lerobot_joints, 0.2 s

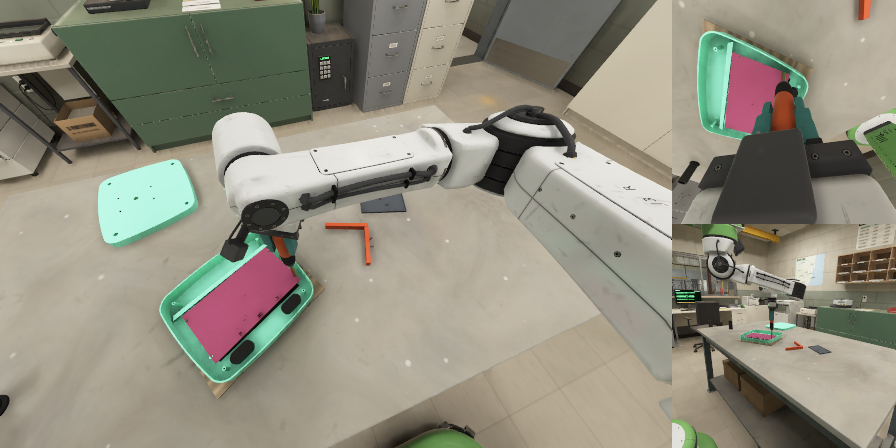R joints 28 76 -92 120 77 -95 122, 754 196 957, -1 1 -100, -50 -87 0, 30. Torso joints 454. Base. Head -20 56. Camera 509 171 1363, 52 -19 -83, -34 -94 0
{"j1.pos": 28.3, "j2.pos": 75.5, "j3.pos": -92.5, "j4.pos": 120.3, "j5.pos": 76.6, "j6.pos": -94.8, "j7.pos": 121.6, "grip.pos": 32, "t1.pos": 453.6, "forward.pos": 0.0, "left.pos": 0.0, "turn_left.pos": 0.0, "pan.pos": -19.9, "tilt.pos": 56.1}

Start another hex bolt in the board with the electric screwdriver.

{"j1.pos": 28.4, "j2.pos": 75.5, "j3.pos": -92.7, "j4.pos": 120.3, "j5.pos": 76.3, "j6.pos": -94.9, "j7.pos": 121.7, "grip.pos": 0, "t1.pos": 453.7, "forward.pos": 0.0, "left.pos": 0.0, "turn_left.pos": 0.0, "pan.pos": -19.8, "tilt.pos": 56.1}
